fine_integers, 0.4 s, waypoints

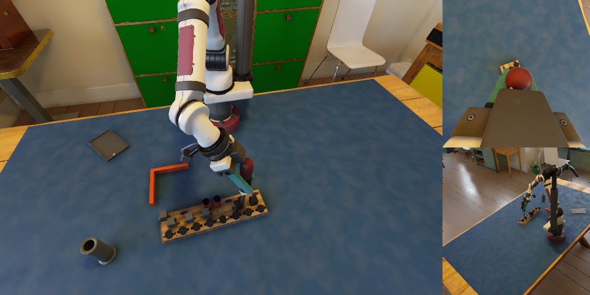R 404 8 159, 17 47 -87, 94 -34 0, 31. Camera 654 -95 614, -63 9 -77, 18 98 -3
40444,773,15907,-22711,-15924,-6082,3070

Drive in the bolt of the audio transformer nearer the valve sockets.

40427,798,15679,-22708,-15926,-6082,7
